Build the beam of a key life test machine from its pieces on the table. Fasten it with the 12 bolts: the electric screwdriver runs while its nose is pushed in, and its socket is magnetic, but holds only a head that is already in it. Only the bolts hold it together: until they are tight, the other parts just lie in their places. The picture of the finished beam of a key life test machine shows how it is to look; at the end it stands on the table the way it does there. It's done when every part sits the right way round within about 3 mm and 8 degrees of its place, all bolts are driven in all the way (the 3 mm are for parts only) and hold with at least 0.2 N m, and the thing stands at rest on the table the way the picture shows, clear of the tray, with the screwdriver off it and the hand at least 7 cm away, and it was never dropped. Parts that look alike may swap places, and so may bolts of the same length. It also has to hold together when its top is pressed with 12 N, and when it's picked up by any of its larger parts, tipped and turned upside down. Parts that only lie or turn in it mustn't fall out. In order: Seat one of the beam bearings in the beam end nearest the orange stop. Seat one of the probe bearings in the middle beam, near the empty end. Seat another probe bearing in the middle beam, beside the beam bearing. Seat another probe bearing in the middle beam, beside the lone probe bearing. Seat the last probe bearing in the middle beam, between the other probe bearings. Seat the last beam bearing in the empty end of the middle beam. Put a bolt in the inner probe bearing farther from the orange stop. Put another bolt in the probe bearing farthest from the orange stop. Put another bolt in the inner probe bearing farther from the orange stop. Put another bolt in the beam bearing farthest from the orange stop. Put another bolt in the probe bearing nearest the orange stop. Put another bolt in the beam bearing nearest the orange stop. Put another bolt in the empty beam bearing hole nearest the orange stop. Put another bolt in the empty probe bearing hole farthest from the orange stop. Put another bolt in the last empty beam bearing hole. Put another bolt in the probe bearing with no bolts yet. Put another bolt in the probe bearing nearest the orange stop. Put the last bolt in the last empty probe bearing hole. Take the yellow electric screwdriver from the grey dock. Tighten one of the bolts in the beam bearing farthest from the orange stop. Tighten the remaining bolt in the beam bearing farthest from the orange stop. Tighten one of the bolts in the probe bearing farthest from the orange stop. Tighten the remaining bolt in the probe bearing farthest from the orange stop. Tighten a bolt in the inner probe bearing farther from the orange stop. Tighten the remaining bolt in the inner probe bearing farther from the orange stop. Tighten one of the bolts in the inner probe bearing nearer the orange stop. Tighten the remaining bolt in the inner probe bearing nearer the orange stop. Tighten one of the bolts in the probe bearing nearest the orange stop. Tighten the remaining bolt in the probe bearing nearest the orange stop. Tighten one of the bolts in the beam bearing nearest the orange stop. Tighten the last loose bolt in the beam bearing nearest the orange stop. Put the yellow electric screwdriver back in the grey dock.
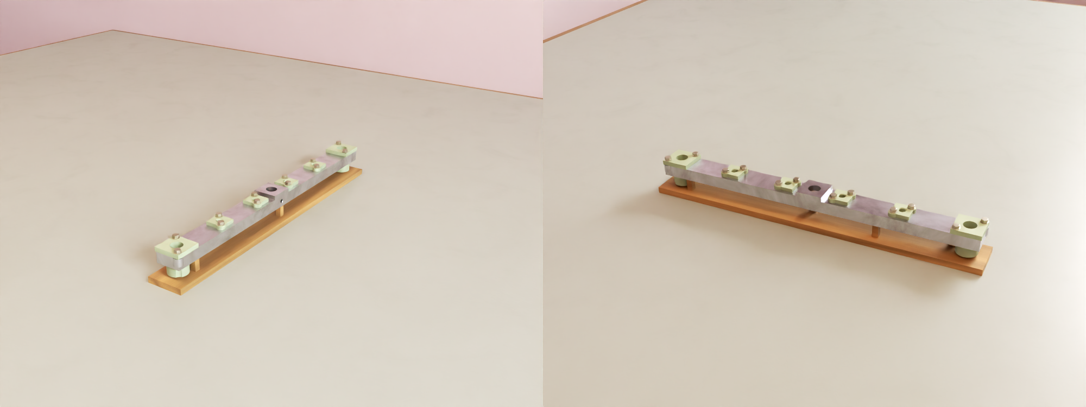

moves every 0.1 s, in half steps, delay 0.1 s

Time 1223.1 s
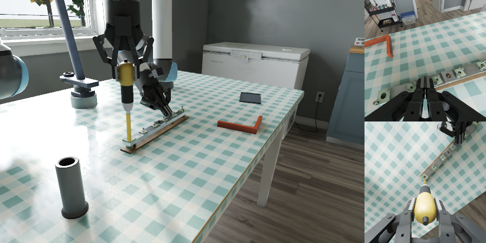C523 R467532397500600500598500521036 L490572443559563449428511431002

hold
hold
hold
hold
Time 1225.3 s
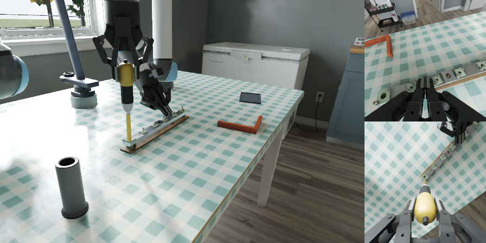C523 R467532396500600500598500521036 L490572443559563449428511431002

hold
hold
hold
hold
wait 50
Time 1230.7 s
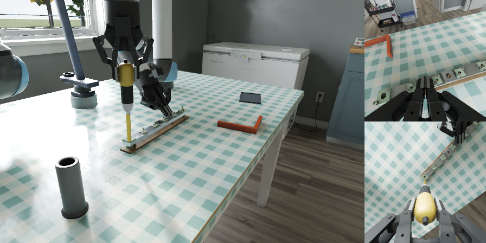C523 R467532396500600500598500521036 L490572443559563449428511431002

hold
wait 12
R500506500
R498500501
R498492501
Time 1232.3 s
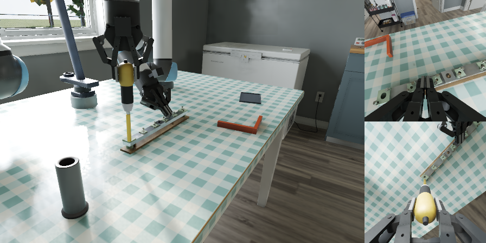C523 R467532397500600500598500521036 L490572443559563449428511431002

R498486504
R496478509
R493474519
R491486527
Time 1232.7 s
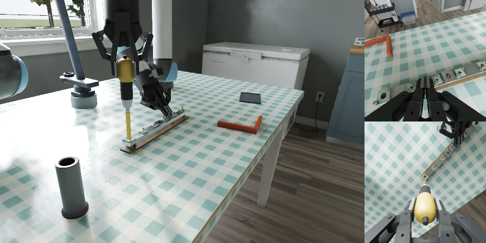C523 R466529398501600499598500521036 L490572443559563449428511431002

R492498529
R495506518
R497508507501500497500
hold
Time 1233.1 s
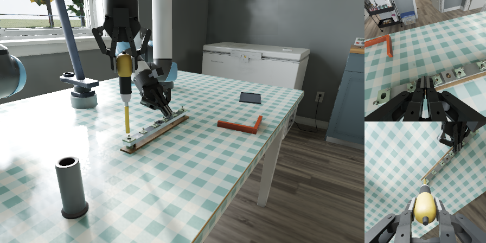C523 R465528403500600499598500521036 L490572443559563449428511431002

R498498501500500500500
hold
hold
hold
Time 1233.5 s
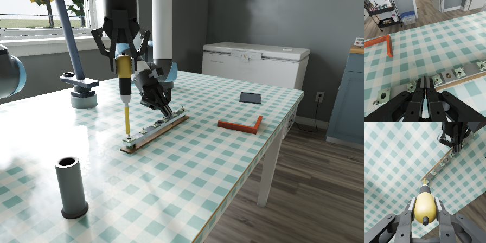C523 R464529403501600499598499521036 L490572443559563449428511431002

hold
hold
hold
hold
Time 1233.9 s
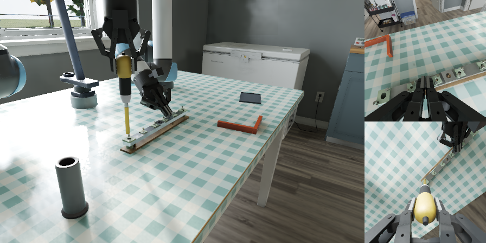C523 R464529403501600499598499521036 L490572443559563449428511431002

hold
hold
hold
hold
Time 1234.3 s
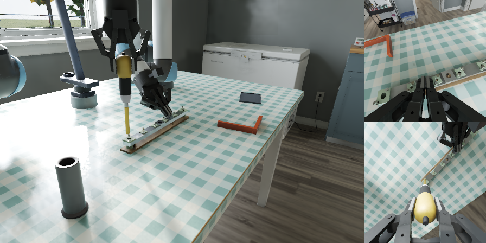C523 R464529403501600499598499521036 L490572443559563449428511431002

hold
hold
hold
hold
hold
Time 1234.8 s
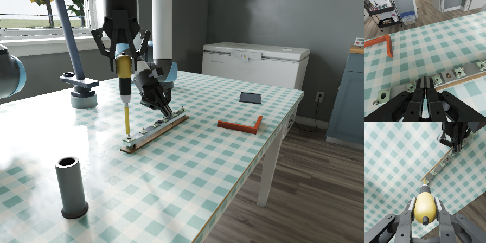C523 R464529403501600499598499521036 L490572443559563449428511431002

hold
hold
hold
hold
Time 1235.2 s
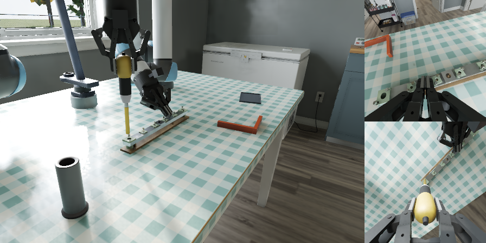C523 R464529403501600499598499521036 L490572443559563449428511431002

hold
hold
hold
hold
hold
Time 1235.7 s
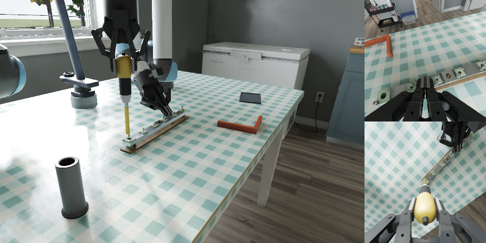C523 R464529403501600499598499521036 L490572443559563449428511431002

hold
hold
hold
hold
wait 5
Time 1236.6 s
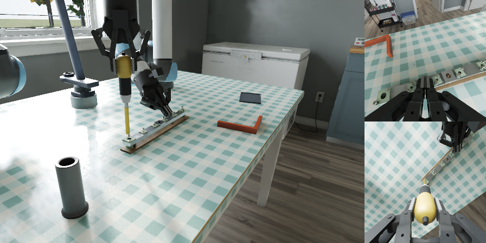C523 R464529403501600499598499521036 L490572443559563449428511431002

hold
hold
hold
hold
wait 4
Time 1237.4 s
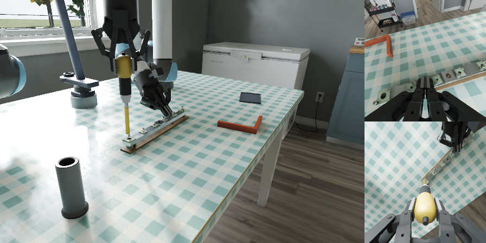C523 R464529403501600499598499521036 L490572443559563449428511431002

hold
hold
hold
hold
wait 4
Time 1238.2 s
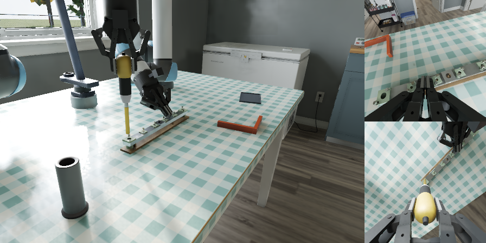C523 R464529403501600499598499521036 L490572443559563449428511431002

hold
hold
hold
hold
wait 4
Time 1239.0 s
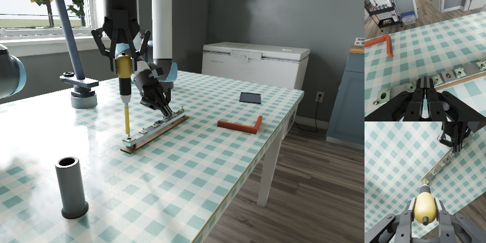C523 R464529403501600499598499521036 L490572443559563449428511431002

hold
hold
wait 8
R502498499
hold
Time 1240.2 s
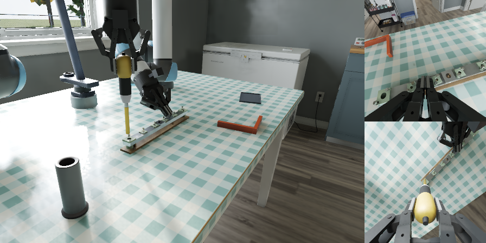C523 R464529403501600499598499521036 L490572443559563449428511431002

hold
hold
hold
hold
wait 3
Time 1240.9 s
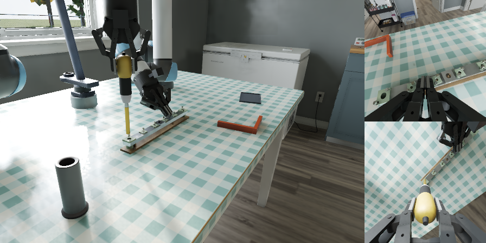C523 R465529403501600499598499521036 L490572443559563449428511431002

hold
hold
hold
hold
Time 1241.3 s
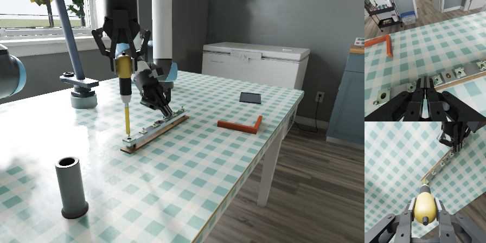C523 R465529403501600499598499521036 L490572443559563449428511431002

hold
hold
hold
hold
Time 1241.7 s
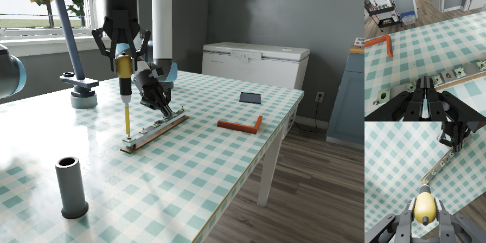C523 R465529403501600499598499521036 L490572443559563449428511431002

hold
hold
hold
hold
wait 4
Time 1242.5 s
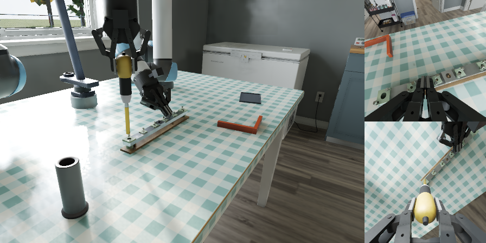C523 R465529403501600499598499521036 L490572443559563449428511431002

hold
hold
hold
hold
